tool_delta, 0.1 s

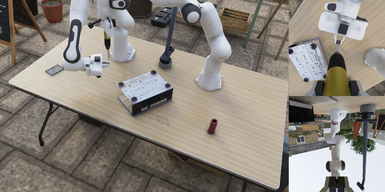R -192 1036 1420, 100 0 9, -9 0 100, 3. L -185 807 1416, 0 100 0, -34 0 94, 37. Camera 1215, 3 68 73, 100 -5 0

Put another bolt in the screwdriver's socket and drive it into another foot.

R500499502500500500503 L500500499500500500463
